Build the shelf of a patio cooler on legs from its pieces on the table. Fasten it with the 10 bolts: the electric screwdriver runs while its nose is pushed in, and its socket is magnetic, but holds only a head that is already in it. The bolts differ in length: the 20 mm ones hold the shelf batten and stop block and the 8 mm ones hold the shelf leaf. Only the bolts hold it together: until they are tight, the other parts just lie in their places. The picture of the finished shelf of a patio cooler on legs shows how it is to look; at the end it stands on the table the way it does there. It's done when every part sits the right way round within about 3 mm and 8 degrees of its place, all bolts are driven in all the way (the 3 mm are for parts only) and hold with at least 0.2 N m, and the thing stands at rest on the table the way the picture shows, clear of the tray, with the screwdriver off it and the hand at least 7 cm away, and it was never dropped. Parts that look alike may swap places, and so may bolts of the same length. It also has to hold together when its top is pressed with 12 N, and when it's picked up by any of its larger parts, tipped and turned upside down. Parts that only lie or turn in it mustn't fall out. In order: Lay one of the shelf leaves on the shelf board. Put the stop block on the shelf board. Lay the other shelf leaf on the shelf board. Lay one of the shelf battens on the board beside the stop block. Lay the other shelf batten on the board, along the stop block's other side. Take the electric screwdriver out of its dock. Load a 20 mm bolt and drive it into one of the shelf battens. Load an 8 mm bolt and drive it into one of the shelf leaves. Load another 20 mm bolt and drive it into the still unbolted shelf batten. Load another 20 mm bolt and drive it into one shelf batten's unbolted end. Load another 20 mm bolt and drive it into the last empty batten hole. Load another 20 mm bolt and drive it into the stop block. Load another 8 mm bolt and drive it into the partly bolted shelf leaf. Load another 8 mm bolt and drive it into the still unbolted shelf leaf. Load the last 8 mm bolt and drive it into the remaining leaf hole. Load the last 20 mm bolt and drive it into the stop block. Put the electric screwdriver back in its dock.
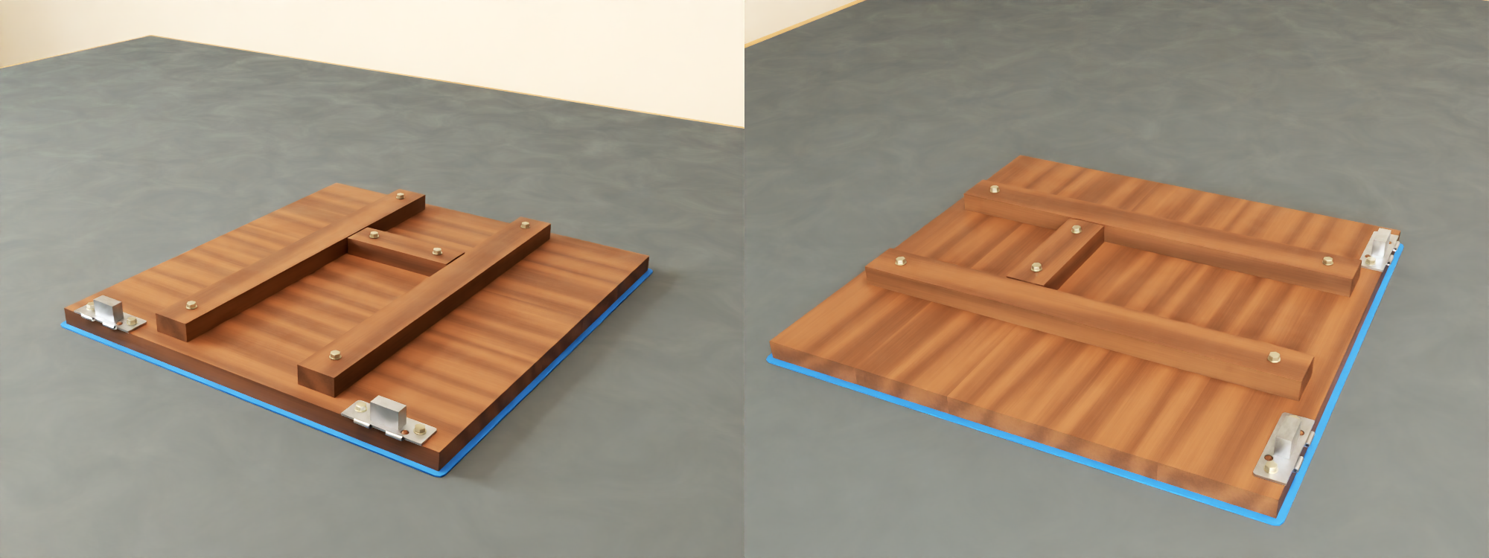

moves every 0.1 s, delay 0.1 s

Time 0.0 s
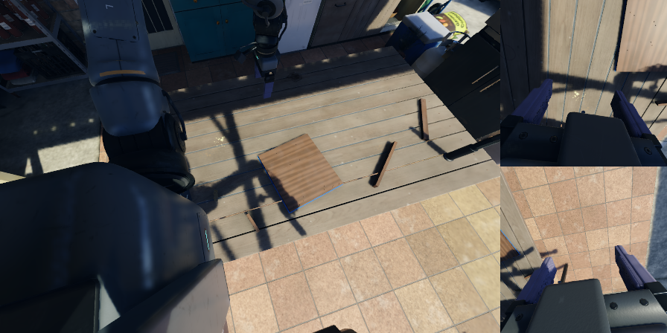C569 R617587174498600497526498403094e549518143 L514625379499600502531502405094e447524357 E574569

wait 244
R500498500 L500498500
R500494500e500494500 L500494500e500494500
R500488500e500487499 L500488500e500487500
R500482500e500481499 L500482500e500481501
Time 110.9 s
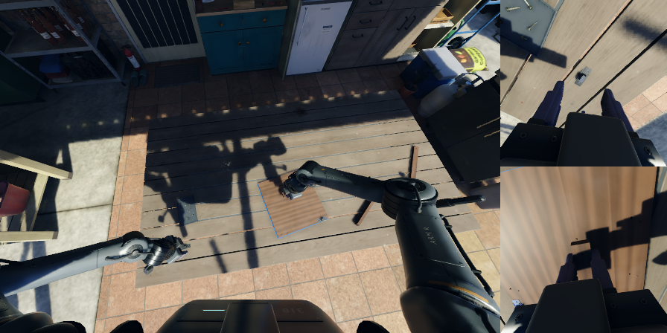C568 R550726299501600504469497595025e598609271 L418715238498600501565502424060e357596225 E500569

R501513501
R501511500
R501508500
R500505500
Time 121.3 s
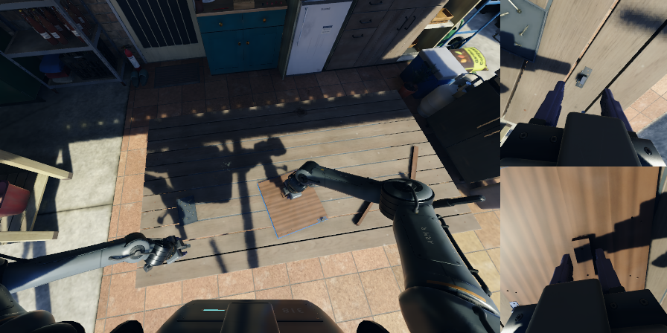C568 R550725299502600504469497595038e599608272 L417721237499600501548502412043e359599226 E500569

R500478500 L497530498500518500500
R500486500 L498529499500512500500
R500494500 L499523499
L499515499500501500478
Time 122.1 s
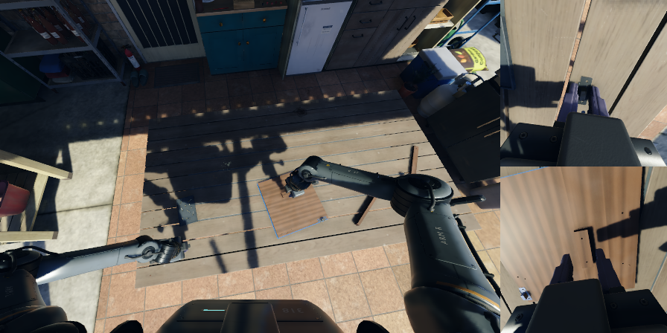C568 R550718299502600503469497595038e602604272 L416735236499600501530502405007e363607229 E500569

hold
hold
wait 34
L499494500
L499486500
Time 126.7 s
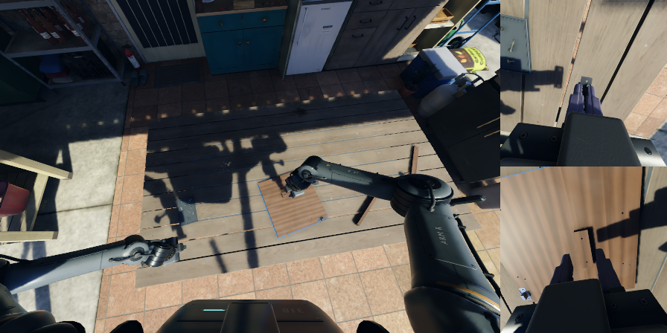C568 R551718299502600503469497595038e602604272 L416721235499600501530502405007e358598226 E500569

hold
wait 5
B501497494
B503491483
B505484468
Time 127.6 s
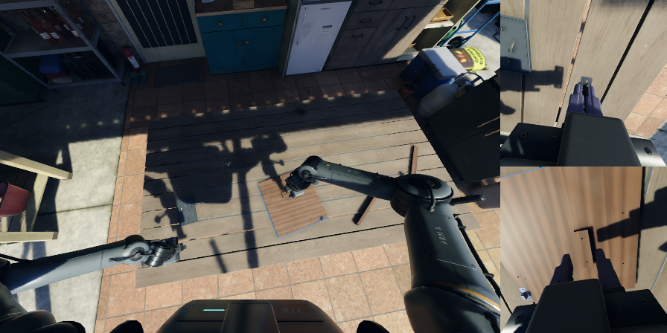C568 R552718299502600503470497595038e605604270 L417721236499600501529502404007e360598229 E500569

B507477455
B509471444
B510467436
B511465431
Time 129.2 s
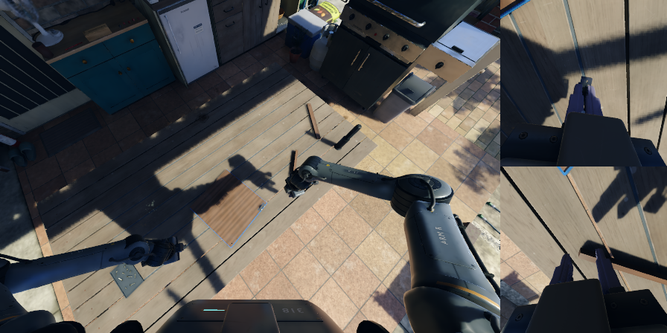C569 R548716300502600503469497595038e599603273 L414720237499600501530502405007e356597228 E500569

hold
hold
hold
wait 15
R501500500500502500506 L502500500500502500500
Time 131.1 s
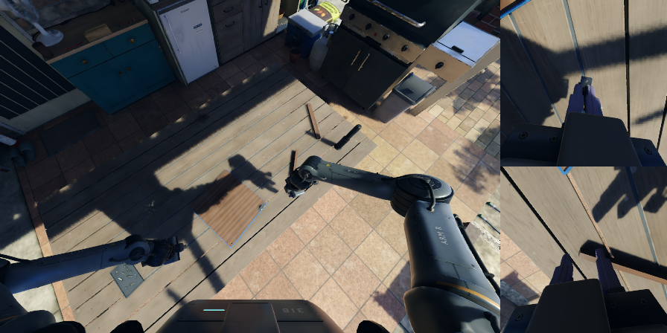C569 R548716300502600503469497595038e599603273 L414720237499600501530502405007e356597228 E500569

R503499500500508500500 L507499501500508500500
R507499500500515500500 L514499502500516500500
R510498501500522500500 L521499503500523500500
R512498501500527500500 L524498503500528500500
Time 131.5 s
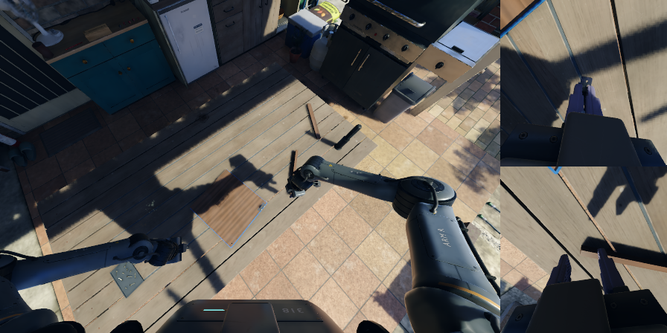C569 R551716300502600503490498600044e602604271 L420720238500600502508502400007e358600231 E500569

R513497502500530500500 L527498503500531500500
R513496501500531500500 L528498503500532500500
R514496501500532500500 L528498504500533501500e516515522
R514497501500532500500 L528497503500533501500
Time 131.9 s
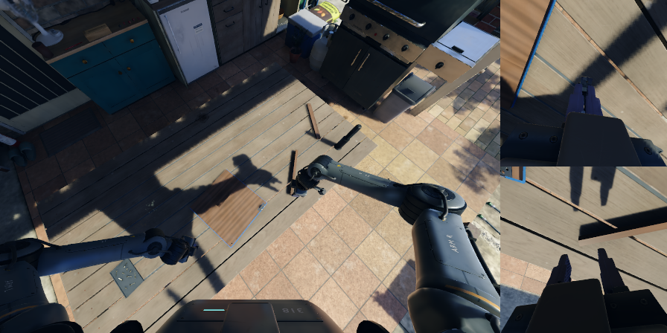C569 R555714301503600501537498593044e606605266 L432719238500600502460501409007e364607238 E500569

R514497502500532500500 L528497503500532500500
R514496501500531500500e508499494 L528498503500532500500
R514496501500531500500 L528498504500532500500
R514496501500532500500 L529497505500532500500e526512527
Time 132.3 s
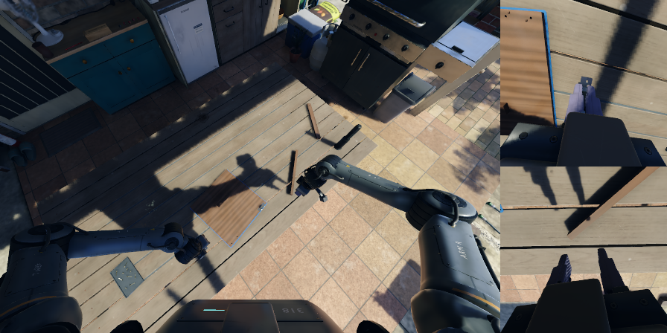C569 R560713302504600500572498569044e610605264 L443718238501600502424502434007e370612245 E500569

R514497500499532500500 L528496503500532500500
R514497501499531500500 L528497503500533500500
R514498501500531500500 L528497503500533501500
R514498501500531500500 L528498503500532500500
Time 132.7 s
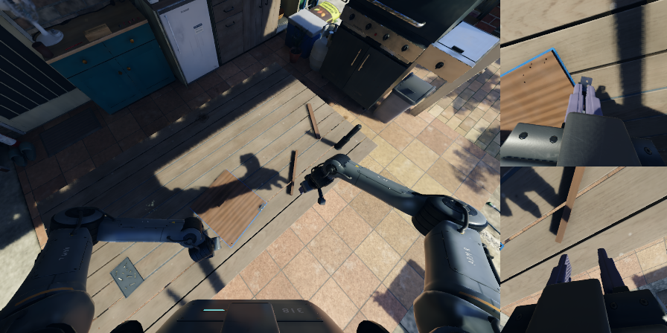C569 R566711303503600497598498521044e614605259 L456716239501600501401501486007e386618259 E500569

R513497501500529500500 L528499503500532500500e533504524
R510497502500525500500 L527498503500532500500
R507498502500518500500 L529498504500532500500
R505499501500512500500 L527500504500531500500
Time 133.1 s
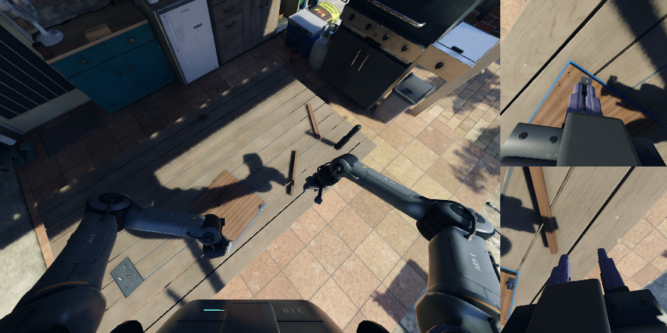C569 R570710305501600496599498486044e615606256 L466716240502600501404502529007e397619266 E500569

L524509503500527500500
L519516502500520500500
R500500500500500500500 L510519499500511500500
L502516499
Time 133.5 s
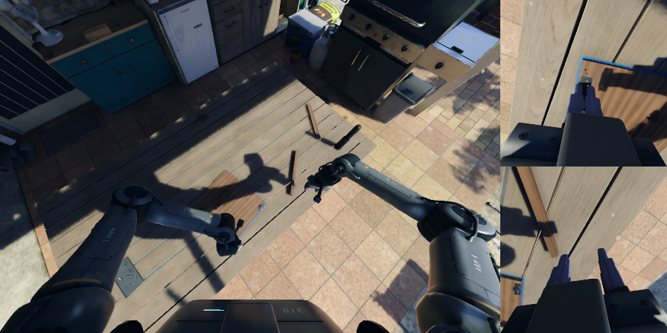C569 R571710305501600496598498479044e616606255 L475721241501600500421501562007e412621272 E500569

L499509500
hold
hold
hold
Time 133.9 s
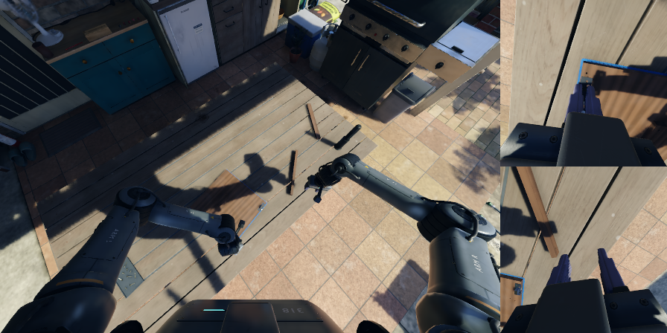C569 R571710305501600496598498479044e616606255 L475724241502600500421501562007e412622271 E500569

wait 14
L500503500
L500510500
L500514499
L500512499
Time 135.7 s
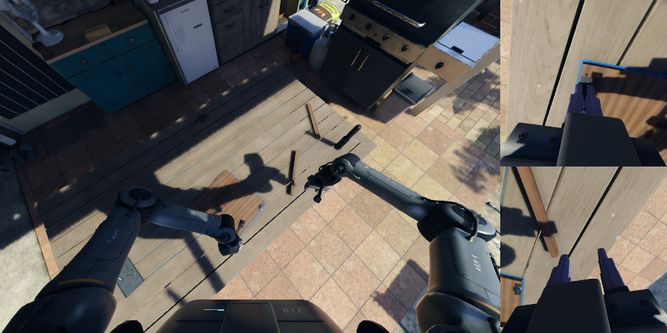C569 R571710305501600496598498479044e616606255 L475727242501600500421501562007e413623270 E500569

L500509499
L500507500
L500504500
hold
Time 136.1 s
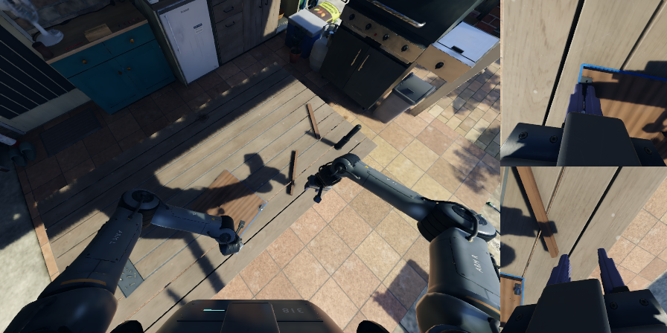C569 R571710305501600496598498479044e616606255 L475731241501600500421501562007e413624269 E500569

hold
hold
hold
L500501501
L500502501
hold
hold
hold
R500500500
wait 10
L501502501
hold
L500502502
L499502501
L499502500
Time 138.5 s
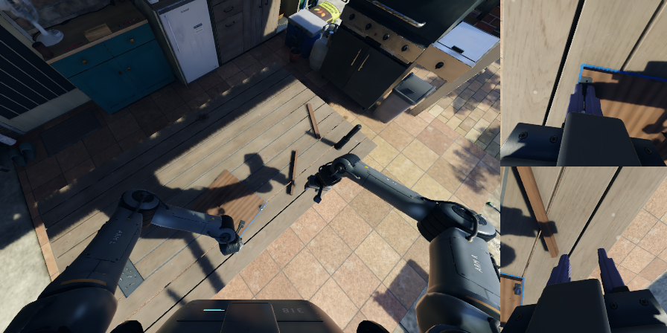C569 R571710305501600496598498479044e616606255 L475731241502600499421502562007e413624270 E500569

L500502499
hold
L501503500
L501503501
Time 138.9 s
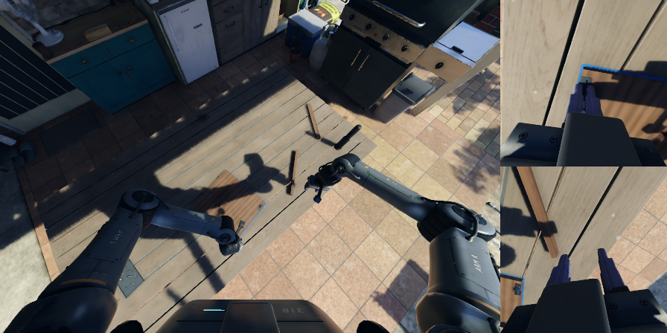C569 R571710305501600496598498479044e616606255 L475731241501600499421501562007e413624269 E500569

L501502501
L500502500
hold
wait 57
L500502500500500500515
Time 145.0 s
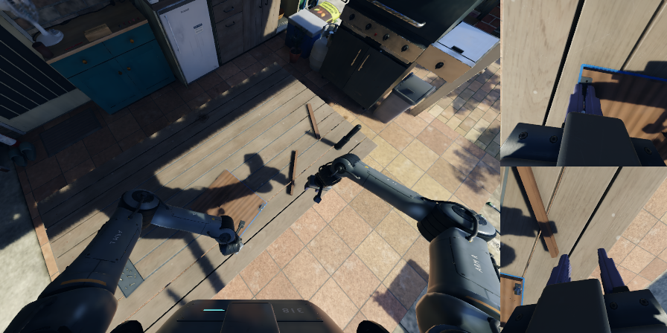C569 R571710305501600496598498479044e616606255 L475731241501600499421502562007e413624269 E500569

L500502500500500500513
hold
hold
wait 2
R496503502500500500492 L500495500
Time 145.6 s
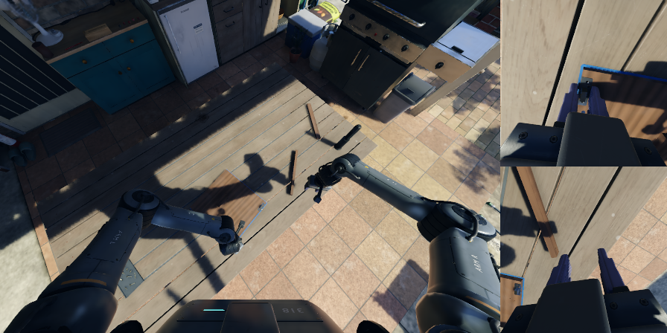C569 R571710305501600496598498479044e616606255 L475731241501600500421501562020e413624269 E500569

R490508505 L500486500
R482514509 L499478500
R475520512500501500500e475512517 L498473500
R472523514 L498473500500500500500
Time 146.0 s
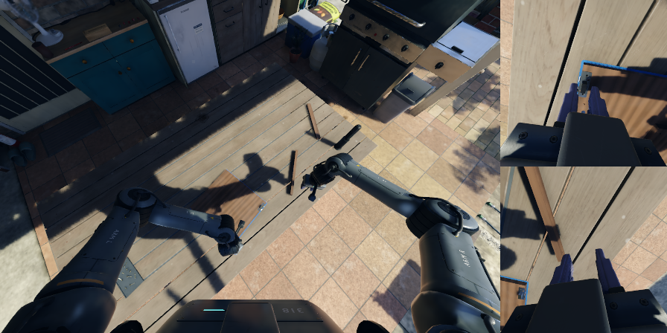C569 R565715308501600496598498478036e612609258 L474724241502600500421502562020e412623270 E500569

R471524516 L499479501
R476526513 L500488500
R484527508
R492524504 L501499500
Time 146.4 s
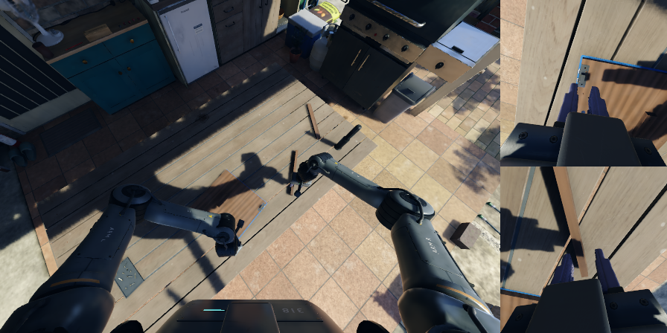C569 R554726314501600496597498478036e598615265 L474716241502600500421502562020e410620272 E500569

R497518502
R500511501
R500505500
R500501500
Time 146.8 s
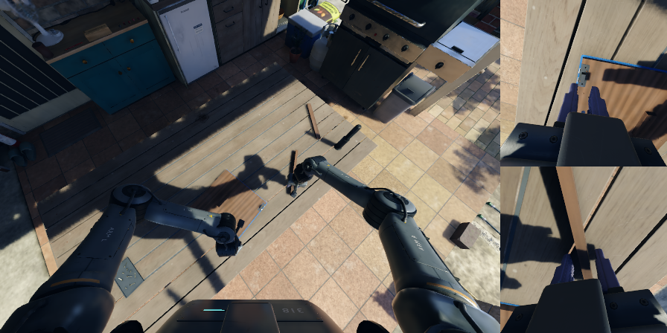C569 R553733315501600496597498478036e591619266 L474716241502600500421501562020e410620272 E500569

hold
R500500500500501500464
R500500500
hold
hold
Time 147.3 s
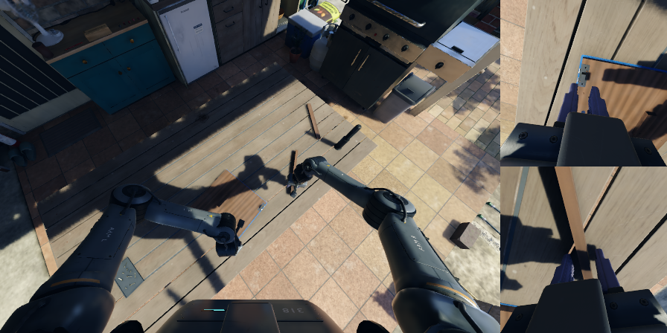C569 R553733315501600496597498477036e591619266 L474716241502600500421501562020e410620272 E500569

hold
hold
hold
hold
